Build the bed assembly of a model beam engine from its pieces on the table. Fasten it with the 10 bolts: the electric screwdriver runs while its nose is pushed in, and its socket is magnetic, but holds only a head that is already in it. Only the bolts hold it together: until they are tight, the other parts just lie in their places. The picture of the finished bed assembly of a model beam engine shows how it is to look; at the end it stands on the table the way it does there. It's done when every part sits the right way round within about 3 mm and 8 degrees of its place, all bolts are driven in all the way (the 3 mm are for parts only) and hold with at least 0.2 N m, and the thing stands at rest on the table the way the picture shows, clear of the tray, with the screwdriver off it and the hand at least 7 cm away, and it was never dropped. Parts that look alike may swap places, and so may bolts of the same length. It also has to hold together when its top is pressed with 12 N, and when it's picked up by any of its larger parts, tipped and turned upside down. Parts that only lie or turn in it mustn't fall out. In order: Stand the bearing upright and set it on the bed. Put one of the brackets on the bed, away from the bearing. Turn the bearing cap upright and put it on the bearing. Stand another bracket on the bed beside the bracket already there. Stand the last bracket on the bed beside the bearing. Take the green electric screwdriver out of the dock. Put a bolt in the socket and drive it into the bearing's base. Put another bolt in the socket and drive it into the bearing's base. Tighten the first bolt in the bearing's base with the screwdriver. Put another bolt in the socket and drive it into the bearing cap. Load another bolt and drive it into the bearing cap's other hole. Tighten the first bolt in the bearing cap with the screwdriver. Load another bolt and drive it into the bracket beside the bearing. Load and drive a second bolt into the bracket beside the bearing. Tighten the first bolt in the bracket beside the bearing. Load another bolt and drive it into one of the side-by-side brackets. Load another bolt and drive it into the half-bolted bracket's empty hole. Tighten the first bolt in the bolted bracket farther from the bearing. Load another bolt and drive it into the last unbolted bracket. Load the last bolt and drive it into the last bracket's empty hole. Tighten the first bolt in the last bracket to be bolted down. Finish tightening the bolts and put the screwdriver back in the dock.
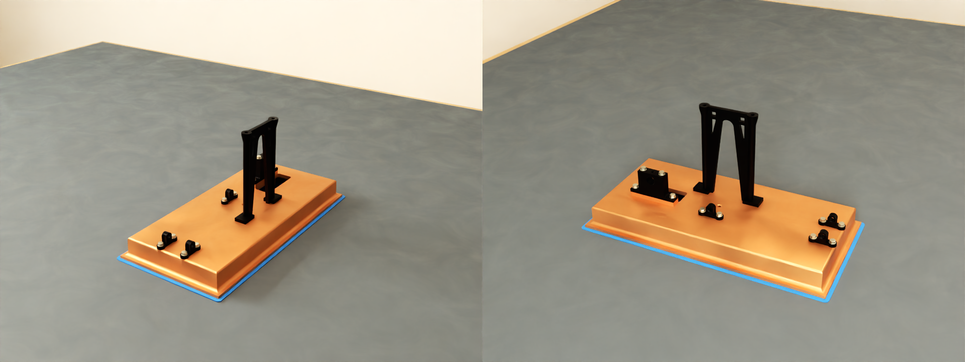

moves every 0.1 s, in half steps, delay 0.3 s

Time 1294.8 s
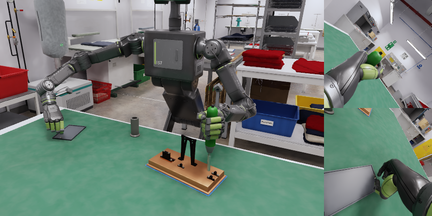C521 R382635513501600500553499415003t518534606i519560608m506544574r490540566l478539560e388567601 L525580423415493448447513584000t535437603i520464570m505465569r491469565l478470563e596608528

R500498502500534502500
R500498502500534502500 Ll501490484
R502500500500536500500
R500498500500536500500
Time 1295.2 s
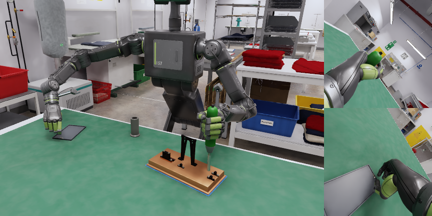C521 R382635513501600500530500405003t518534606i519560608m506544574r490540566l478539560e387564605 L525580424415493448447513584000t535437603i520464570m505465569r491469565l478470563e596608527

R500498500500534500500
R502498500500534500500
R502498502500534500500e498492500
R500498502500534500500 Ll500491485
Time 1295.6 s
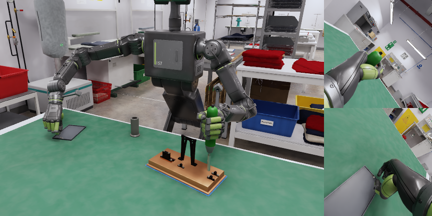C521 R382635512500600500507500400003t518534606i519560608m506544574r490540566l478539560e387563607 L525580424415493448447513584000t535437603i520464570m505465569r491469565l479470563e596608527

R500498500500530500500
R502498500500524500500
R500496500500520500500
hold
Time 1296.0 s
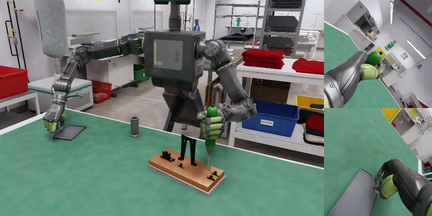C521 R382636512500600500479500402003t518534606i519560608m506544574r490540566l478539560e386562608 L525580424415493448447513584000t535437603i520464570m505465569r491469565l479470563e596608527

hold
hold
hold
hold
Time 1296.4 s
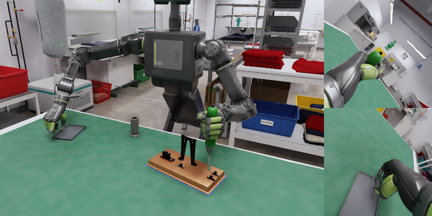C521 R382635512500600500468500405003t518534606i519560608m506544574r490540566l478539560e387562608 L525580424415493448447513584000t535437603i520464570m505465569r491469565l478470563e596608527

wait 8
R502500502500502500500
R508506499500508500500
R515512495498512500500
R515516495498512502500
R513516498498510502500
R508512499500506500500
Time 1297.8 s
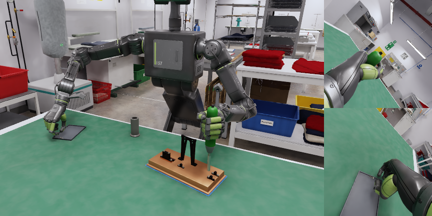C521 R382636512500600501465501406003t518534606i519560608m506544574r490540566l478539560e387563607 L525580424415493448447513584000t535437603i520464570m505465569r491469565l478470563e596608527

R504510503
hold
hold
Ri499500500
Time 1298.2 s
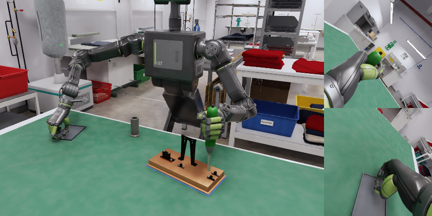C521 R385640511500600500459500409003t518534606i519560608m506544574r490540566l478539560e388566606 L525580424415493448447513584000t535437603i520464570m505465569r491469565l478470563e596608527

Rt500505500i500495500 Ll500490485
hold
Ri501495500
Ri501495500
Rt500501500i501495500
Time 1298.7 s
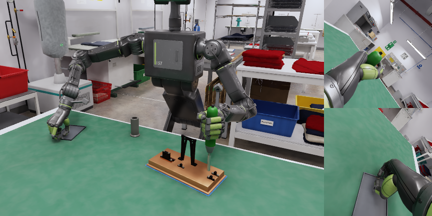C521 R385641511500600500459500409002t518534606i518559608m506544574r490540566l478539560e388566606 L525580424415493448447513584000t535437603i520464570m505465569r491469565l478470563e596608527

Rt500497500i500499500
Rt500500499i500498499m500500499r500501499l501500499
Rt500502499i500497499m500500497r500501498l501500497
Ri500497499r500500497
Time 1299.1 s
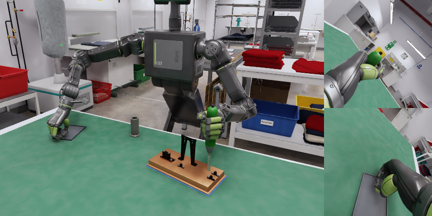C521 R385641511500600500459500409000t518539606i519552608m506544574r490540566l478539560e388566606 L525580424415493448447513584000t535437603i520464570m505465569r491469565l478470563e596608527

R500498500m500500497r500500497
R500498500498506500500l500501498
R502498502498514500500
R501498504500524500500m500500499
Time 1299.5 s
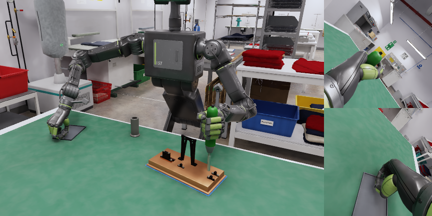C521 R385641511500600500459500409000t517539606i519551608m506544571r490540563l479539557e388566606 L525580424415493448447513584000t535437603i520464570m505465569r491469565l478470563e596608527

R501498504500530500500
R501498504500534500500
R501498504500534500500e505506483
R501498504500534502500 Li500492486
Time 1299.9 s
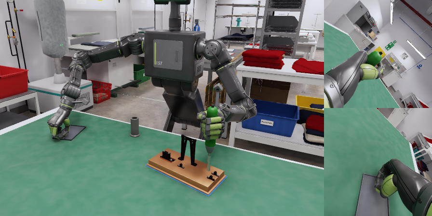C521 R385641511500600499449500414000t517539606i519551608m506544570r490541562l479540556e388567605 L525580424415493448447513584000t535437603i520464570m505465569r491469565l478470563e596608527

R501498504502534502500
R501500504502534500500
R502498502500534500500
R501498504500536500500
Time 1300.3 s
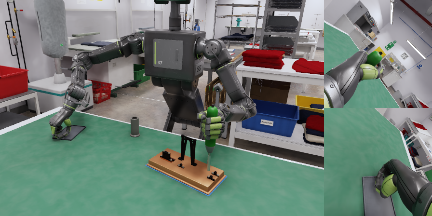C521 R385641512500600499429499430000t517539606i519551608m506544569r490541562l479540556e389569603 L525580424415493448447513584000t535437603i520464570m505465569r491469565l478470563e596607528

R501500504500536500500
R501500504500534500500 Li501492486
R501498504500534500500
R501498504500534500500e509506471
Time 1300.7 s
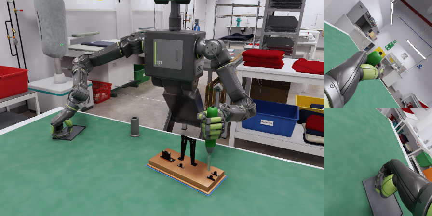C521 R385641512500600499413500451000t517539606i519551608m506544569r490541562l479540556e391572598 L525580424415493448447513584000t535437603i519464570m505465569r491469565l478470563e596608528

R499498504502534500500
R499498504502534500500
R501498504500534500500
R503498505500534500500
